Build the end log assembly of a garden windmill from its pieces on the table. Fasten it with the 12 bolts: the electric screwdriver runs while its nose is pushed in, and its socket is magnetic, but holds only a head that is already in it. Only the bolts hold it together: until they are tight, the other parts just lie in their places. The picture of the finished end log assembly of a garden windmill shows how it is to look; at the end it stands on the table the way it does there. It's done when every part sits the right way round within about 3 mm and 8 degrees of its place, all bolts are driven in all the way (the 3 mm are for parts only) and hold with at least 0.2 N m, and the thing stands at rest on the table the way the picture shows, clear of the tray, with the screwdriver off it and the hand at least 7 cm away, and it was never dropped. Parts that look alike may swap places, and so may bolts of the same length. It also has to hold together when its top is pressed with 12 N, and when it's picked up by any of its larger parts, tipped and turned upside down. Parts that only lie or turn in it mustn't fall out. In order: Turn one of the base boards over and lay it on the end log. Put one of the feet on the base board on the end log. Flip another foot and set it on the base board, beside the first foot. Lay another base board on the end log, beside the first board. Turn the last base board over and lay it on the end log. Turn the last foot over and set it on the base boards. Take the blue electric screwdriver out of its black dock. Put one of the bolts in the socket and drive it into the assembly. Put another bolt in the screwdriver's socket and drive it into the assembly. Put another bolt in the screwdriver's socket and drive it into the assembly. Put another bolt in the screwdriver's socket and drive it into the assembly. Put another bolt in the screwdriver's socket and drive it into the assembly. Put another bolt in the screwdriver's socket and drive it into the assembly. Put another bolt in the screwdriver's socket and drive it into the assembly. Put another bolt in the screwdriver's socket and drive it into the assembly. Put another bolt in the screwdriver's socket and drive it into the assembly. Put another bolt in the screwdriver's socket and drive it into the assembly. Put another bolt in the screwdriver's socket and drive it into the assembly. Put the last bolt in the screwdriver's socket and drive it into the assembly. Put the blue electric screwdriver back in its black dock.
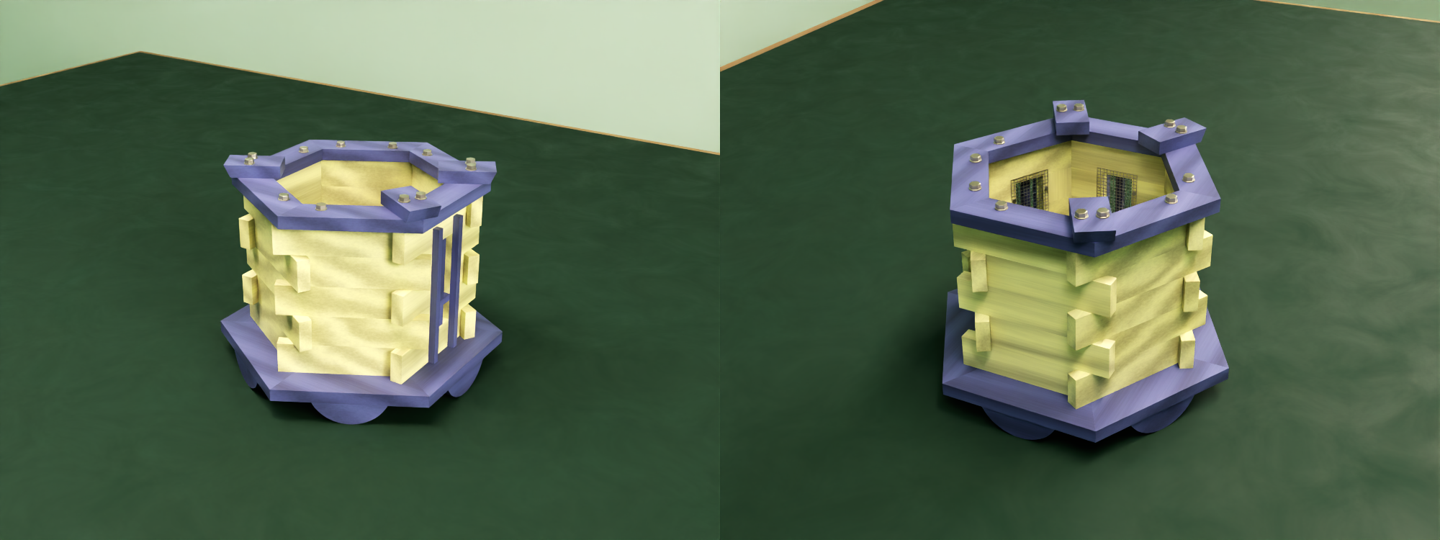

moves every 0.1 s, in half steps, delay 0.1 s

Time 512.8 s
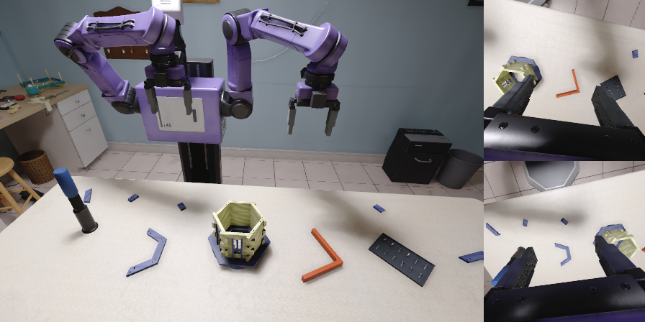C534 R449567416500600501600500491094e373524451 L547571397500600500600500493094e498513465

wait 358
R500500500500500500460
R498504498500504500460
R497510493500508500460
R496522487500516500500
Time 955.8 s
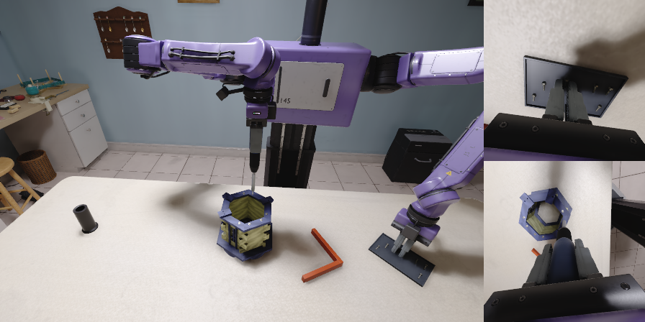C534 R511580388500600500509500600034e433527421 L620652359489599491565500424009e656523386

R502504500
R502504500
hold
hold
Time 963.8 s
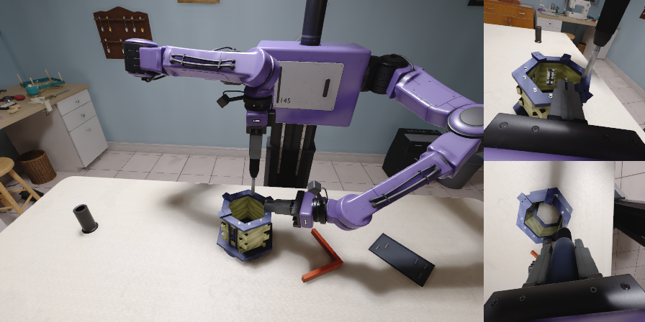C534 R511584388500600500509500600034e433529421 L520618371410525536537500593002e634557373

hold
hold
hold
hold
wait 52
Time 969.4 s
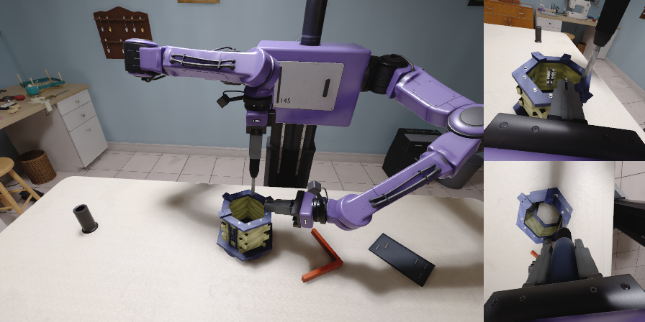C534 R511584388500600500509500600034e433529421 L520618371410525536537500593002e634557373

hold
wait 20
R500506500
R500502500
R500492500
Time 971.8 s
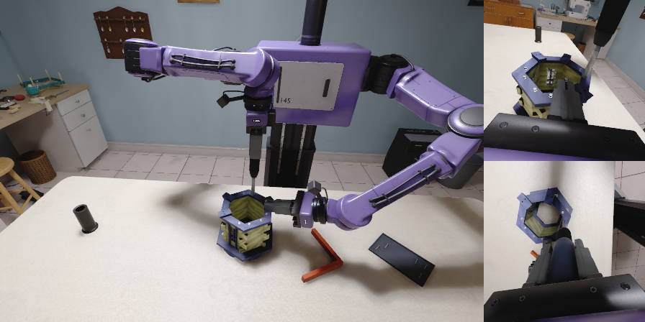C534 R511584388500600500509500600034e433529421 L520618371410525536537500593002e634557373

R500478500
R500464498 L500506498
R500448498 L501504496
R501444496 L503498496
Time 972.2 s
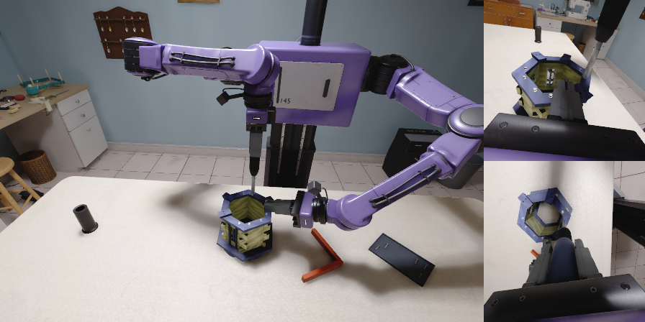C534 R511582388500600500509500600034e433528421 L520618371410525536537500593002e634557374

R501452496 L505484495
R505466495 L513472496500500502500
R513474492 L529460494501502504500
R526476486 L550462493503502507500
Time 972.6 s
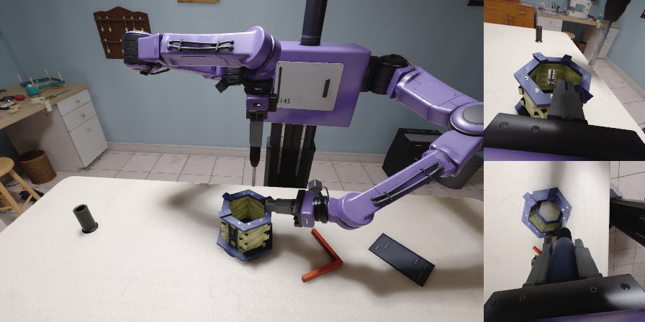C534 R511574387501600500509500600034e434525422 L520616370410526536537500593002e635555373

R545470472 L571480488503504507500
R563466459 L579502486503504509500
R581468448 L575524487503506509500
R590480443 L561536487503504509500e526530518
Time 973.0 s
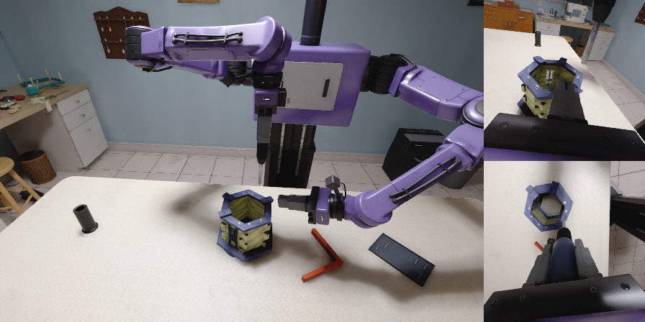C534 R517569384501600501509499600034e439522416 L530611369410522537538500592002e643552376

R590496441 L540534492
R583510444 L521526495502502502500
R572522452 L508514499
R558526464
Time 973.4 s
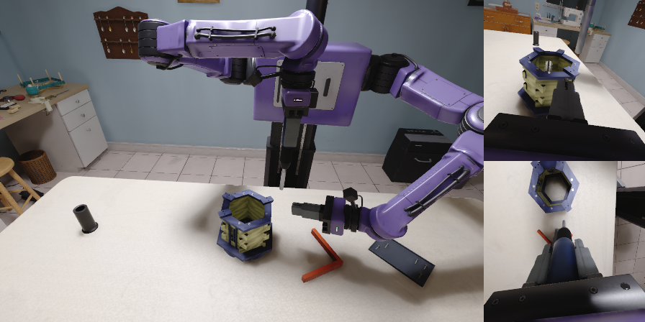C534 R531568374500600501509499600034e453518404 L538617367410518539540500592002e646557378

R540522476
R524516486
hold
hold
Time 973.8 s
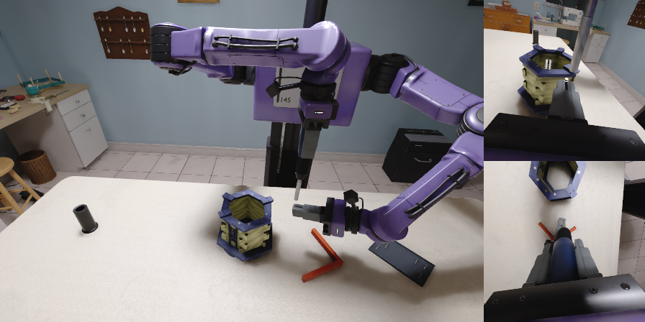C534 R540572369500600501509499600034e460520399 L538617367410518540540500592002e646557378

hold
hold
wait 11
R494504499
R490508498
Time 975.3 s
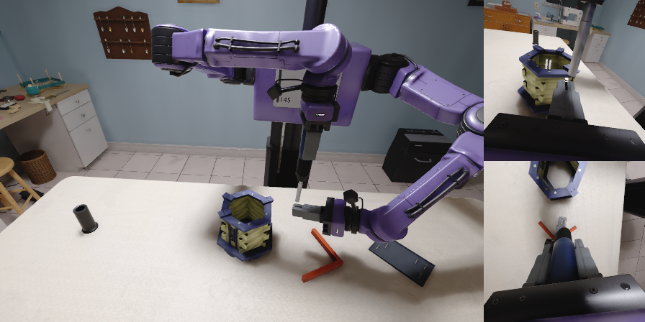C534 R540572369501600500509500600034e461520399 L538617367410518540540500592002e646557378

R488514496
R490516497
R496518497
R498518500
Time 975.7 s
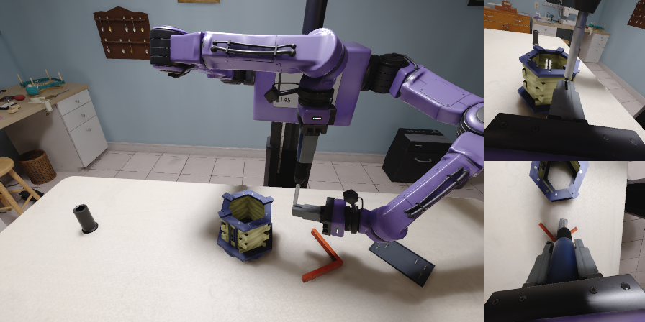C534 R538574368501600500509500600034e459521399 L538617367410518540540500592002e646557378

R500516500
R500516500e499518496 L500496500501500504500
R500514500 L498496502504500511500
L496496501507500517505
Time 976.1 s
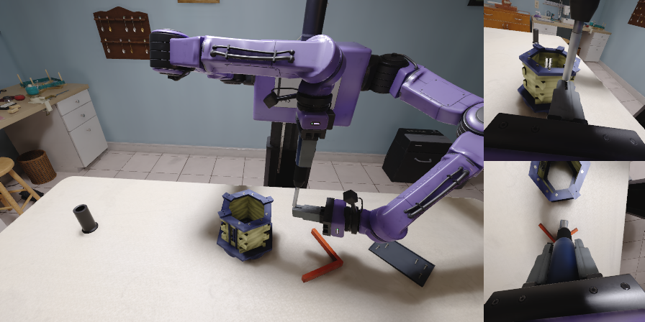C534 R538577368501600500509499600034e459522399 L538618367410519539540500592002e646557378

R502506500 L493496503509500522500
R502502502 L494496501507500519500
R500498502 L496494501506500515500
R500496502
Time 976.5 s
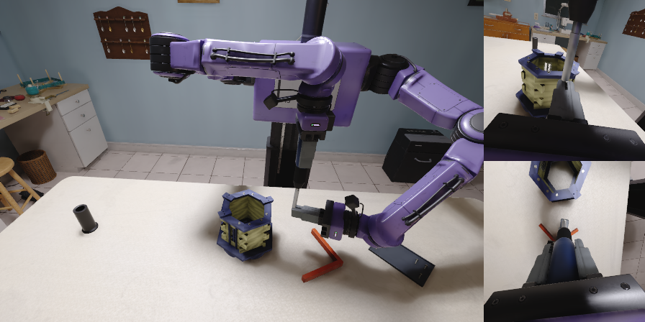C534 R538577368500600500508500600034e459524398 L538618367409509540540500591002e645562379

hold
hold
hold
hold
hold
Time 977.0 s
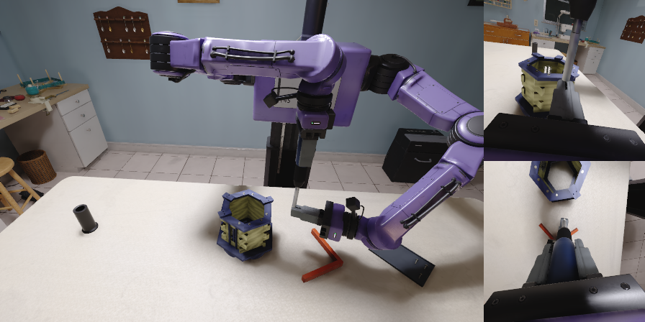C534 R538576368501600500509500600034e459523399 L537618367409506540540500591002e644564379

hold
R500504502
R500506502
R500510502
R500512502
R500514502
hold
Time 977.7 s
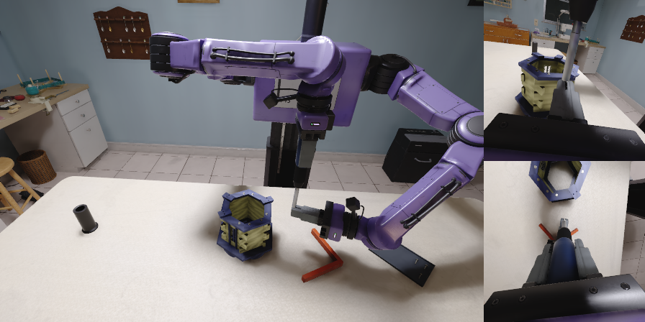C534 R538577368500600500509500600034e459524398 L537618367409506540540500591002e644564379

R500508500
R500502500
R502498500 L500496502
R502496502
